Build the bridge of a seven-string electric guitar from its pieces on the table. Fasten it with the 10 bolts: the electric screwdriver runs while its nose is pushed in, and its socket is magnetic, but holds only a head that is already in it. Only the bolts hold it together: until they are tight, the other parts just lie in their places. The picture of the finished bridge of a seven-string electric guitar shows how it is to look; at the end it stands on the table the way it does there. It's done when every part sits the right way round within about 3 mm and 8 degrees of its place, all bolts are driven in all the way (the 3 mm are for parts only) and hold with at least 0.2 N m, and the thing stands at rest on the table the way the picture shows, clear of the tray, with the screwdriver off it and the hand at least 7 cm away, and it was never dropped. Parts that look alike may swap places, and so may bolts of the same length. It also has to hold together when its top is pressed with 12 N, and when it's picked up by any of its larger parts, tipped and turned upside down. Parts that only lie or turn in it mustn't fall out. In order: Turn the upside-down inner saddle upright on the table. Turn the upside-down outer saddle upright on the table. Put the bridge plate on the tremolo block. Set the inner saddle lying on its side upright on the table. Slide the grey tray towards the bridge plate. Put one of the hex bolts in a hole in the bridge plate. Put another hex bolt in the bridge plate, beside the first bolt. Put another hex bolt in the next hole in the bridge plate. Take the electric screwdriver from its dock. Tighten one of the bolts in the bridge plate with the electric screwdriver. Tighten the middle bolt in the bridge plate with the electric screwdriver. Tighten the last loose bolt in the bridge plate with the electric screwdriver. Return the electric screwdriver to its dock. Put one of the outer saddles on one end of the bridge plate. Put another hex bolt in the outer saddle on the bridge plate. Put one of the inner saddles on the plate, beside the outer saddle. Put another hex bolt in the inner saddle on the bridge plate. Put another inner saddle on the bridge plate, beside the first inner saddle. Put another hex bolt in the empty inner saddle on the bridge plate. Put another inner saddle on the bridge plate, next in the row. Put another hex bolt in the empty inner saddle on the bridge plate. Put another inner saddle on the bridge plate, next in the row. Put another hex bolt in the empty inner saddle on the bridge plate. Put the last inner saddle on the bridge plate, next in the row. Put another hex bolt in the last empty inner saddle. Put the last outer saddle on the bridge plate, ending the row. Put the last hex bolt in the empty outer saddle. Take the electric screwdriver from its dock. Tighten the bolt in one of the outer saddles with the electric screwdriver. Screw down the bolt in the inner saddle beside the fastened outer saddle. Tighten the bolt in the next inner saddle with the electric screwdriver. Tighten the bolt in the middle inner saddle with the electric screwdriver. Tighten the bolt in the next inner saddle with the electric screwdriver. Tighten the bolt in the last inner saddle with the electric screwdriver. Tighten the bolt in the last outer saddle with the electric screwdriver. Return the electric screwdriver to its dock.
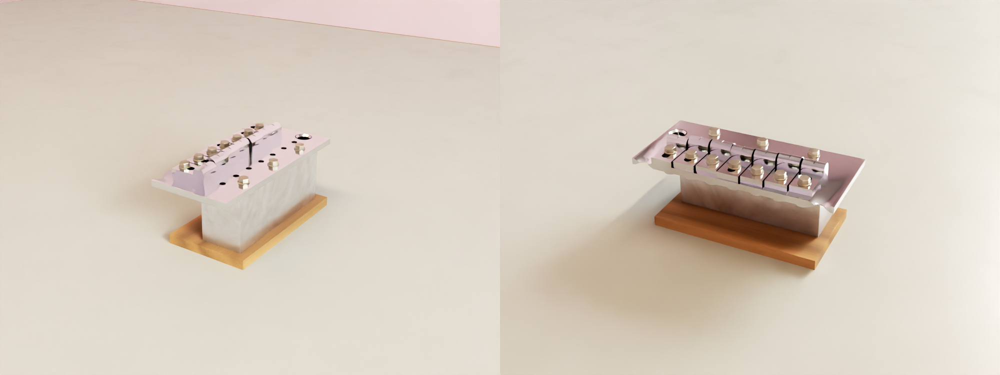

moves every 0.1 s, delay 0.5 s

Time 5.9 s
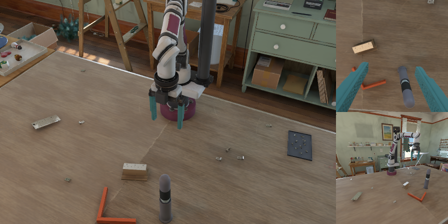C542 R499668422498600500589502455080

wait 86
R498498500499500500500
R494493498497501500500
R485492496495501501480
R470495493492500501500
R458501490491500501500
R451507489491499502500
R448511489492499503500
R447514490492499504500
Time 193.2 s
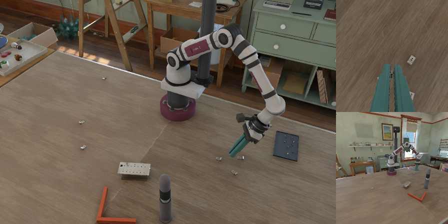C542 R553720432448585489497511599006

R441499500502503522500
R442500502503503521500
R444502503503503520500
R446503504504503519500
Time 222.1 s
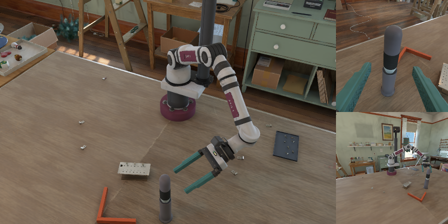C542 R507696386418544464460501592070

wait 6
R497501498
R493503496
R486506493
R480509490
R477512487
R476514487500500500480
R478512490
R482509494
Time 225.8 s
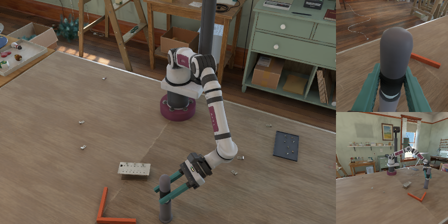C542 R490704378418544464460500592034

R500478499
R500466500
R500456500
R499449500
R498447502
R496446504498501500500
R485458513497505500500
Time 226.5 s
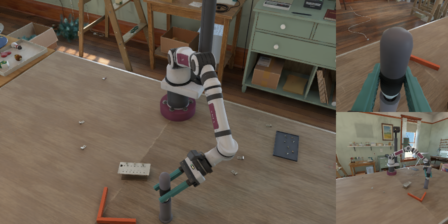C542 R490701377418544464460501592034

R471477526497509499500
R463492536497512499500
R461501541497514499500
R462506543498516499500
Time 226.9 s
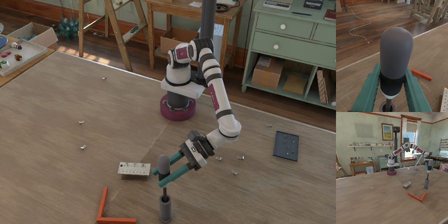C542 R490679378418544464460501592034

R464508543498516499500
R467511543499515499500
R469514544500515500500
R472520542502515501500
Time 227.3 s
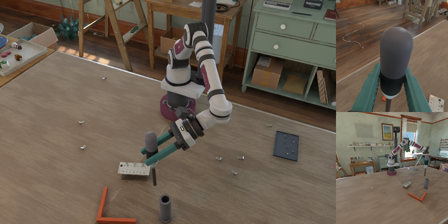C542 R479667388415544470470506595034

R477527539504513501500
R483530530506510501500
R489529518506506500500
R494525510505503500500
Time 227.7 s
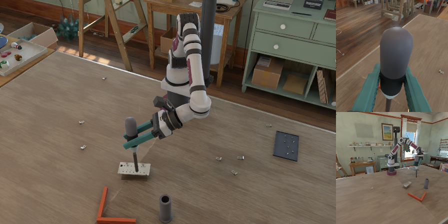C542 R463671407412545487491510599034

R498519504
R499511501
hold
hold
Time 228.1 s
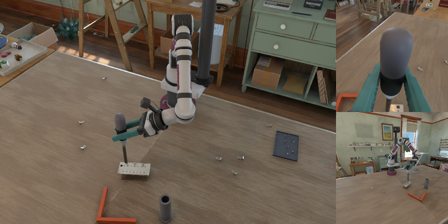C542 R453681422410544506509505600034

hold
hold
hold
hold
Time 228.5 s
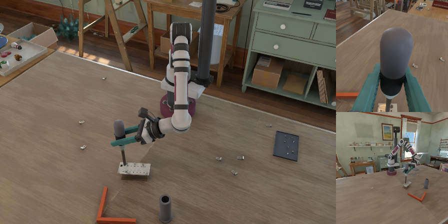C542 R452689425410543510511500599034

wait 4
R501499501
R502499503
R502500506
R502502510
R503503510
R503504508
R501504505
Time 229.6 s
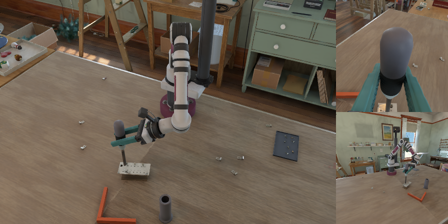C542 R452689425410543510511500599034

R500503502
R500502501
hold
hold
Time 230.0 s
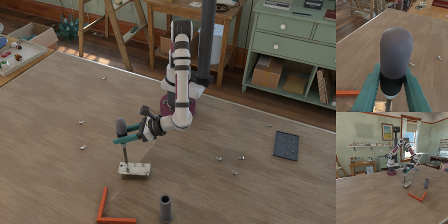C542 R453690428410543510511501599034

hold
hold
hold
hold
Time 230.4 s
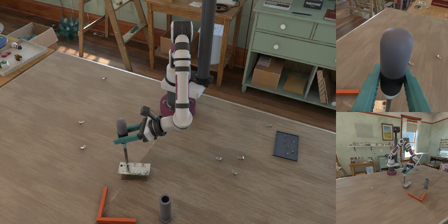C542 R453692430410543510511500599034

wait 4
R500501500
R500503500
hold
R500501500
R500502500
hold
R500502500
hold
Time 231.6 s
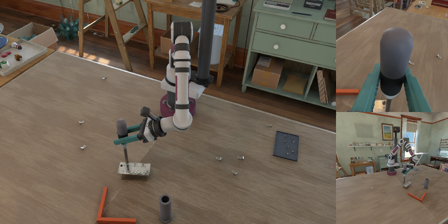C542 R453693430410543510511500599034

R500500500
R500499500
hold
hold
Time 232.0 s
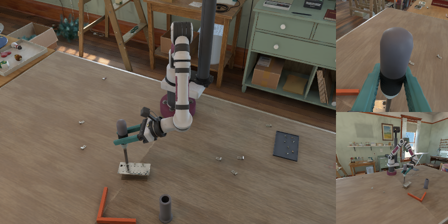C542 R453693430410543510511501599034

hold
hold
hold
hold
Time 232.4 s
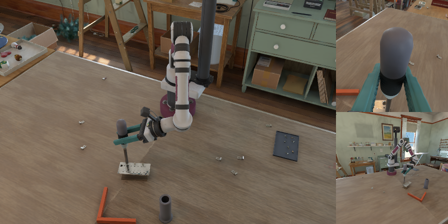C542 R453693430410543510511500599034

hold
hold
hold
hold
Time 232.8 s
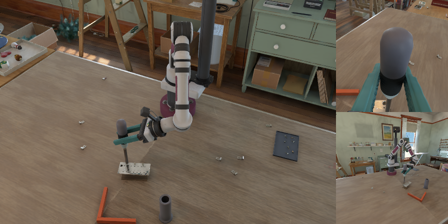C542 R453693430410543510511500599034

hold
R499502500
R499503500
R499503500
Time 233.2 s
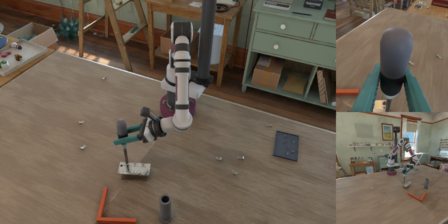C542 R453693430410543510511500599034

R500503500
R500504500
hold
R499504500
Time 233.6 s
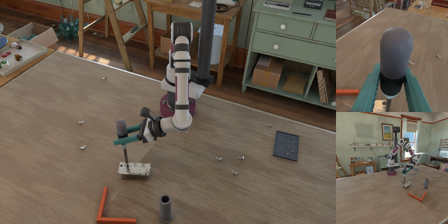C542 R453693430410543510511500599034

R500504500
hold
R500503500
hold
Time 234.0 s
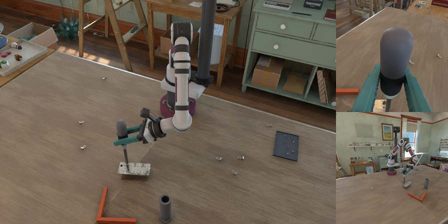C542 R453694430410543510511500599034

R500504500
hold
hold
hold
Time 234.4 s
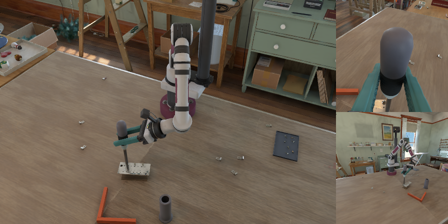C542 R453694430410543510511500599034

hold
hold
hold
hold
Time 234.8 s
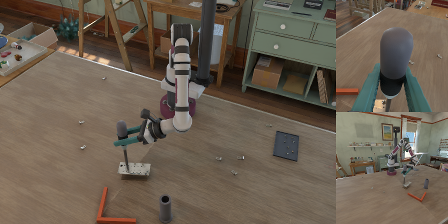C542 R453695430410543510511500599034

R500504500
hold
hold
R500504500
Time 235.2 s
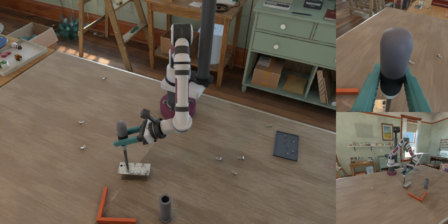C542 R453695430410543510511500599034

hold
hold
R500504500
hold
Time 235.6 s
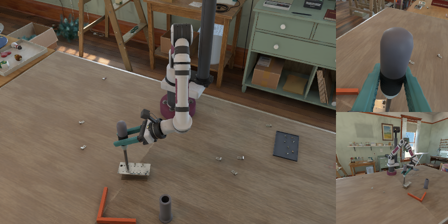C542 R453695430410543510511500599034

R500504500
hold
R500505500
R499505500
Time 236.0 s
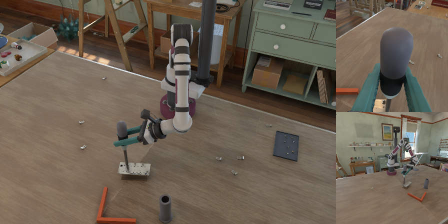C542 R453695430410543510511500599034

hold
R499505500
hold
R500505500
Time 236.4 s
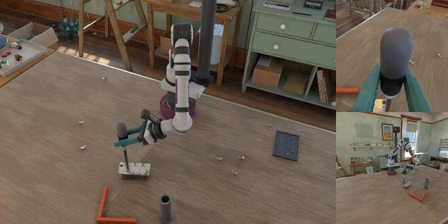C542 R453695430410543510511500599034

hold
hold
R499505500
R499506500
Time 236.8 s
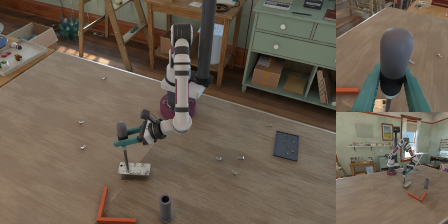C542 R453695430410543510511500599034

hold
hold
R500500500
hold
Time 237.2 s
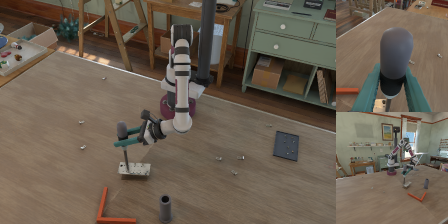C542 R453695430410543510511500599034

hold
hold
hold
hold
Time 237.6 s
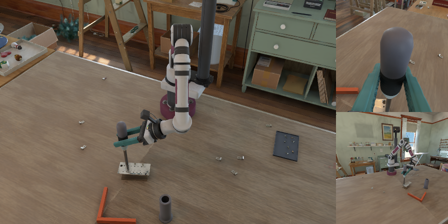C542 R453696430410543510510500599034

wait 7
R499500499
R499498500
R500494500
R500490500
R504489499
R508493499
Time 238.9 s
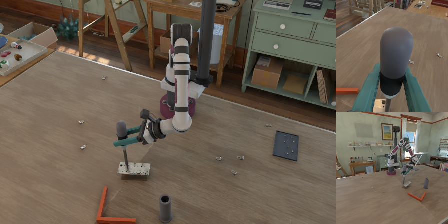C542 R453695430410543510511500599034

R511496498
R512498498
R512500498
R511502499
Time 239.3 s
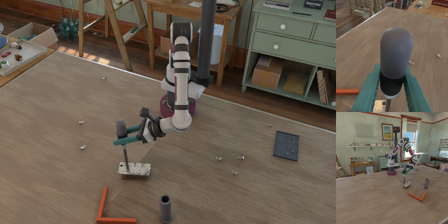C542 R452693430411544510511500599034

R508503500
R504503500
hold
R501500500
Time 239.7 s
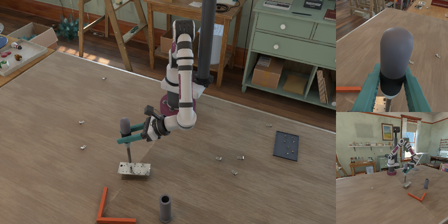C542 R457691429410543510511501599034

hold
hold
hold
hold
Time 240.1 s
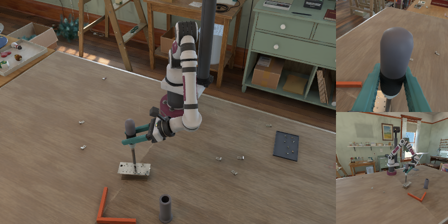C542 R460692429410543510511500599034

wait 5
R499500501
R499501503
R500502502
R500502501
R500502500
hold
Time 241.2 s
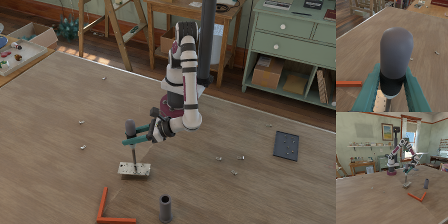C542 R460692429410543510511500599034

R500502500
hold
R500501500
R500499500
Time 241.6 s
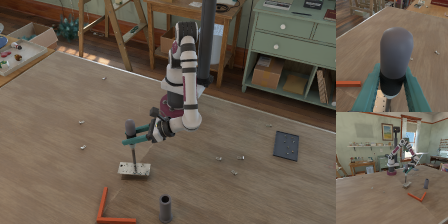C542 R460693430410543510511501599034

hold
hold
hold
hold
hold
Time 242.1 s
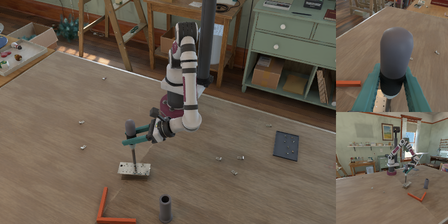C542 R460693429410543510511500599034

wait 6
R500501501
R500502501
R500503500
R500504500
R500504500
hold
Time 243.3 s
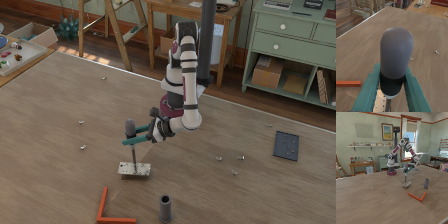C542 R460693429410543510511500599034

R499503500
R499504500
R500504501
R500503501
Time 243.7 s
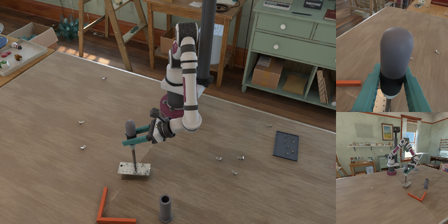C542 R460694429410543510511501599034

hold
R499503500
hold
hold
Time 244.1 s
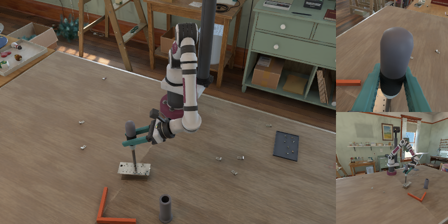C542 R460694429411544510511500599034

hold
hold
hold
R500503501
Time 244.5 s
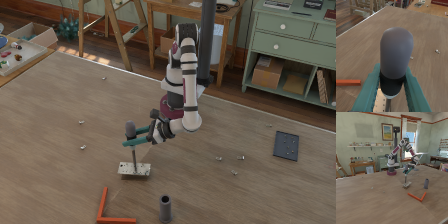C542 R460695429410543510511500599034

hold
hold
R499503500
hold
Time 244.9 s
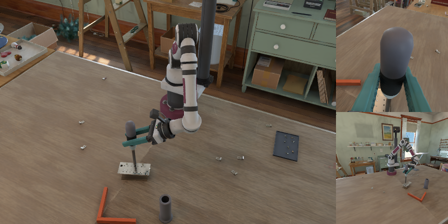C542 R460695429410544510511500599034

hold
R500503500
hold
R500504500
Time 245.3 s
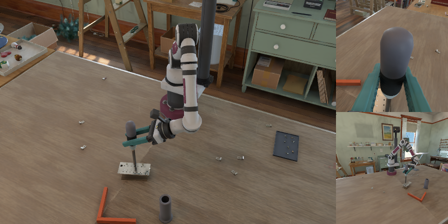C542 R460695429410543510511501599034

hold
R499504501
hold
R499504501
